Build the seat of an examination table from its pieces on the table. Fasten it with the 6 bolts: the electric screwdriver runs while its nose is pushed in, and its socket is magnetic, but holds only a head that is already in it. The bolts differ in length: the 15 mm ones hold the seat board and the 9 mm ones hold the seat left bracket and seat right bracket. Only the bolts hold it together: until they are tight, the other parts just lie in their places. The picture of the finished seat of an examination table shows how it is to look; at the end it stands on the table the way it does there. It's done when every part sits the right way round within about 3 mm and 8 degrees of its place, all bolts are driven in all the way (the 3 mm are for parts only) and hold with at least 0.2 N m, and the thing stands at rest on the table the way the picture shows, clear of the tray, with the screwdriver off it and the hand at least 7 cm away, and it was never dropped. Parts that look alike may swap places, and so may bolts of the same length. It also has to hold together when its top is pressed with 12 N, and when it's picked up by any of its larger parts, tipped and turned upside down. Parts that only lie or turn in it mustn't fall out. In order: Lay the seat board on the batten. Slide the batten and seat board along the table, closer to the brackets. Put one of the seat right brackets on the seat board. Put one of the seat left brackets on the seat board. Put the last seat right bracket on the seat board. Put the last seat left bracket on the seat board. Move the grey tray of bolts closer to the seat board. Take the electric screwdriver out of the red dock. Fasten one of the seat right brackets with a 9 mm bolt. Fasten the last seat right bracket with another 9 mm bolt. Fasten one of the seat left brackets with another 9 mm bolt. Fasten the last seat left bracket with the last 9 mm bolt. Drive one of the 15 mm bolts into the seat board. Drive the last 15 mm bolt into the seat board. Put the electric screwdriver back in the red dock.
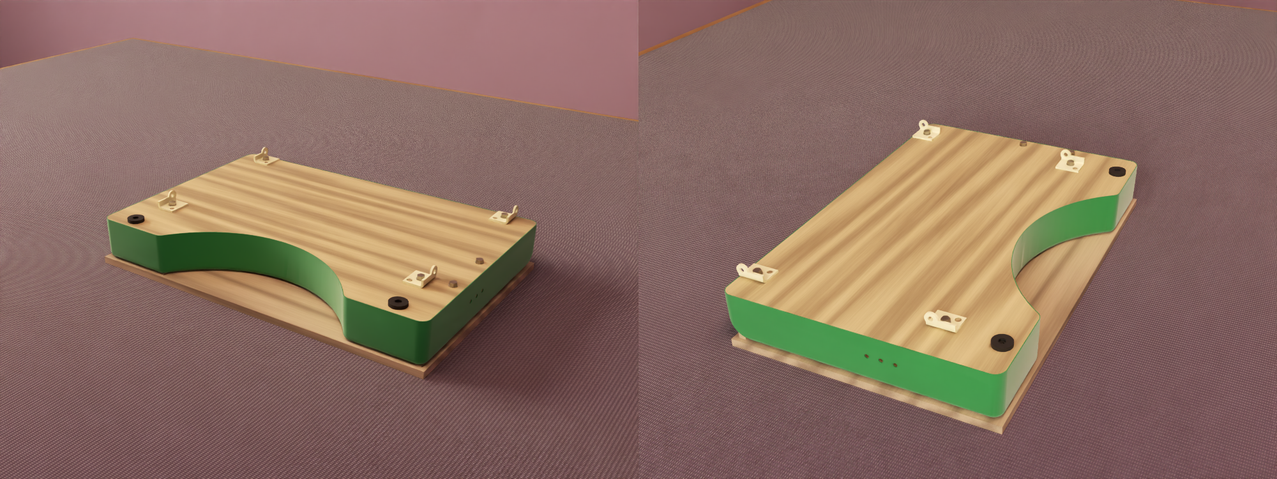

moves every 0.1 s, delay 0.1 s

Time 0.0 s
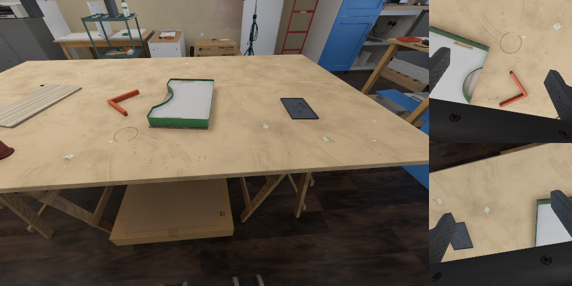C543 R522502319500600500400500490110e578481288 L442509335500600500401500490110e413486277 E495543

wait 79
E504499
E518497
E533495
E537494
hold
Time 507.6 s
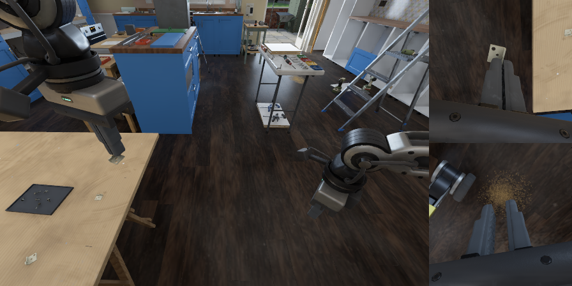C542 R564606301498600496567504574014e621525263 L454554304500600500406500535001e388506273 E504542

B523500500
B512500500
B503500502
R498499500500499500500 L498499497500499500500 B499500508
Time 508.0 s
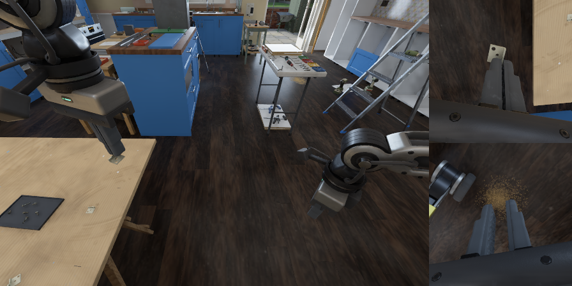C542 R564606301498600496567504574014e621525266 L454554304500600500406500535001e388506275 E504542

R495499503500498500500 L494500496500498500500 B499500516
R492500507500497500500 L491500496500497500500 B500500525
R490500508500497500500 L490500495500497500500 B501500533
R489500508500497500500 L490500494500497500500 B501500540
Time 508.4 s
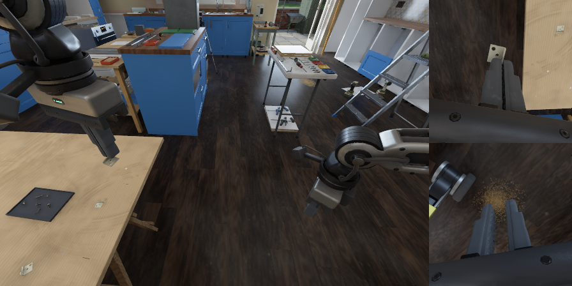C542 R562605303498600496564504576014e620525267 L452554302500600500405500531001e388507275 E504542

R490500507500497500500 L490500494500496500500 B500500547
R490500507500496500500 L490500495500496500500 B500500554
R490500506500496500500 L491500494500497500500 B500500560
R491500506500497500500 L492500495500497500500 B500500565
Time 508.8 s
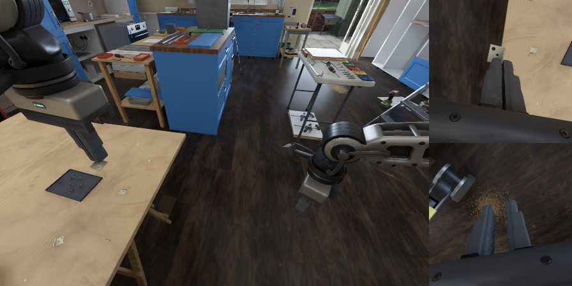C542 R557605306499600495560505580014e617524271 L448554300500600500404500526001e385509272 E504542

R492500505500498500500 L492500495 B500500570
R493499504500498500500 L493500495500498500500 B500500574
R493500504501498500500 L494500496500498500500 B500500578
R494500504501498500500 L495500496500498500500 B500500580
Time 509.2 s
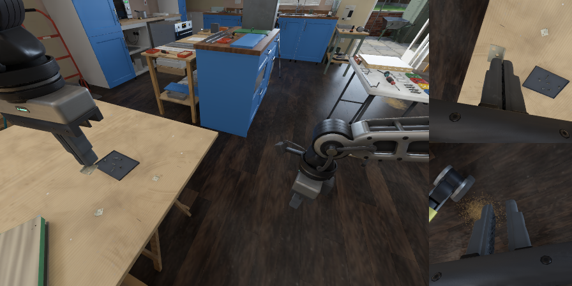C542 R554605308499600495557505582014e615524274 L445554298500600500403500523001e382511270 E504542

R495500503500498500500 L496500497500498500500 B500500582
R497500502 L497500498 B500500583
R498500501 L498500499 B500500584
B500500583
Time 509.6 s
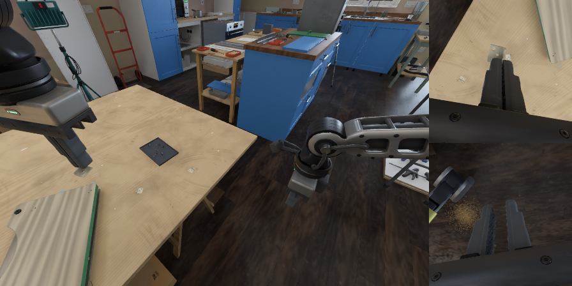C542 R552606310499600495556505583014e613524276 L443554297500600500402500521001e381512268 E504542

B500500581
R502500499 L501500500 B500500579
R503500499 L502500501 B500500576
R504500498500501500500 L504500502500501501500 B500500572
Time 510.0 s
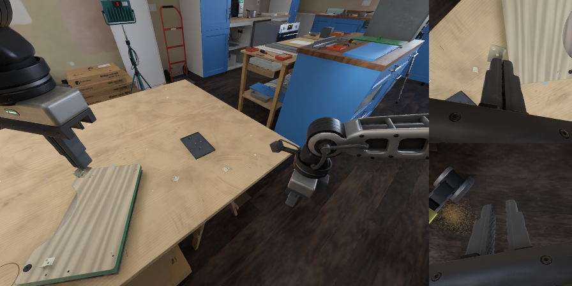C542 R552605309499600495556505583014e613524276 L443554297500600500402500521001e381512268 E504542

R505500497500502500500 L505500503500502501500 B500500567
R506500496500502500500 L505499504500502500500 B500500562
R507500496500502500500 L506499504500502500500 B500500556
R508500496501502500500 L507500505500502500500 B500500550
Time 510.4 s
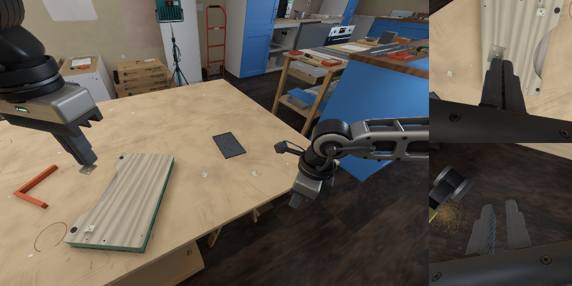C542 R554605308499600495558505581014e614525275 L445554298500600500403499523001e382511269 E504542

R508500495501503500500 L508500505500503500500 B500500543
R509500494500503500500 L508500505500503500500 B500500536
R510500493500503500500 L509500505500503500500e506492507 B500500528
R510500493500504500500 L510500506500503500500 B500500520
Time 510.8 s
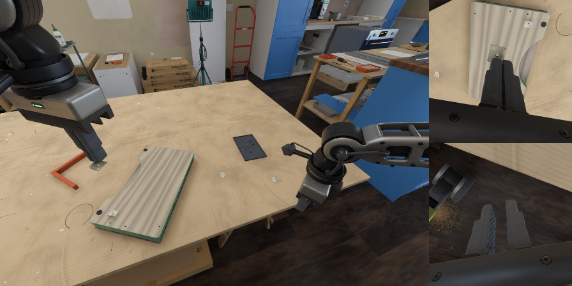C542 R558606306499600496561504579014e617525273 L448554300499600500404499527001e384510271 E504542

R510500492500504500500 L511500506500504500500 B500500511
R511500492500503500500 L511500506500504500500
R510500493500503500500 L510500506500503500500
R507500494 L508500504500502500500
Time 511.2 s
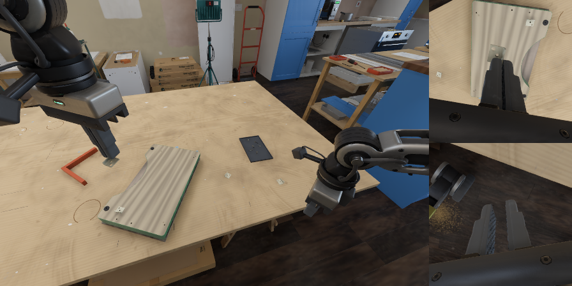C542 R563606303498600496565504576014e620526269 L453555303499600500405499533001e387507274 E504542

R504500497500501500500 L504500502
R502500499500501500500 L501500501500501499500
hold
L500500500
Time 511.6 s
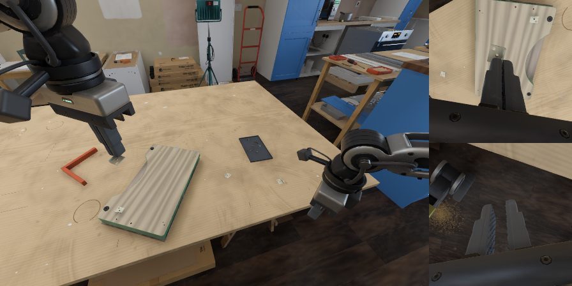C542 R564606301498600496567504574014e621526266 L454555304500600500406500534001e388506276 E504542

hold
hold
L500500500
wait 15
L500501502500496500500
L500504505500488500500
L500507509500479500500
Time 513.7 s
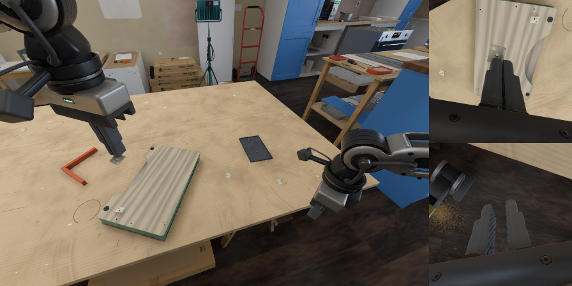C542 R564606302498600496567504574014e621526266 L454555305500600500405500530001e388506276 E504542

L500510513500471500500
L500511516500466500500
L500512516500464500500e504498504
L499512516500463500500
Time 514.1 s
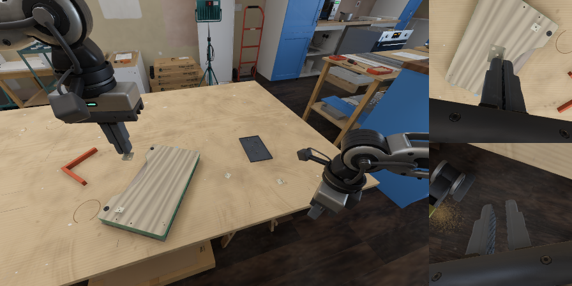C542 R564606301498600496567504574014e621526266 L454559310500600500401500486001e390507278 E504542

L499512516500463500500
L500512516501463500500
L500512516501463500500e505498505
L500512515500463500500
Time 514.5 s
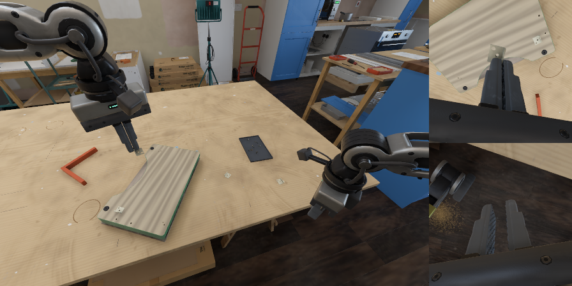C542 R564606301498600496567504574014e621526266 L454564317500600500423500436001e392507280 E504542

L500512516500463500500
L500513517500464500500
L500513516500464500500e507499507
L501512516501463500500
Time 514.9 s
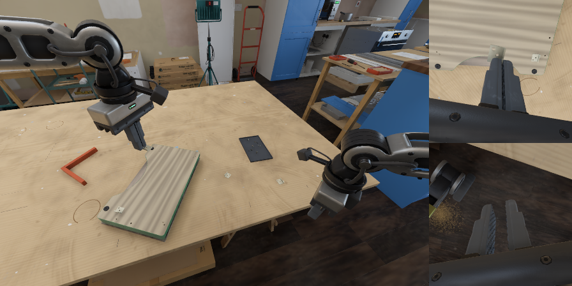C542 R564606301498600496567504574014e621526266 L454570324500600500468500405001e394507283 E504542

L501511516501463500500
L500511516500463500500
L499512516500463500500
L499511516501463500500e508499507
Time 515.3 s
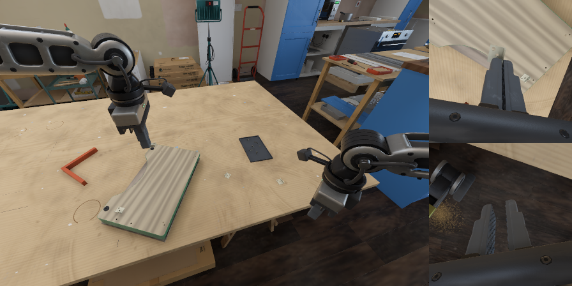C542 R564606301498600496567504574014e621526266 L454575331500600500523500403001e398507287 E504542

L500511515501463500500
L501511515500463500500
L501512515500464500500
L500512516500464500500e510501507
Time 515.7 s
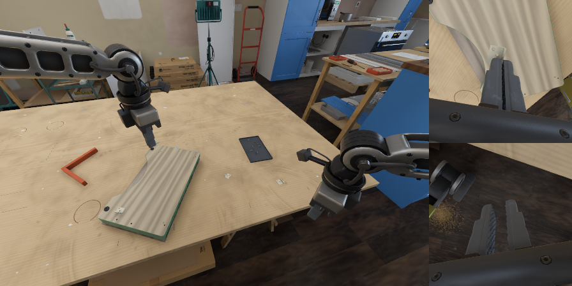C542 R564606301498600496567504574014e621526266 L454581338500600500571500430001e401508290 E504542

L500512516500463500500
L500511516501463500500
L500512516501463500500
L499512516500463500500
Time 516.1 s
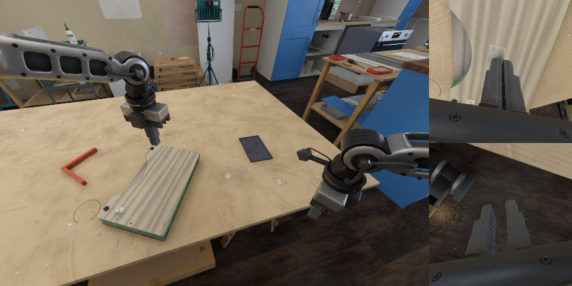C542 R564606301498600496567504574014e621526266 L453585345500600500597500477001e406509294 E504542

L499512517500463500500
L500512516500464500500e509511508
L500512516500464500500
L500512516500463500500
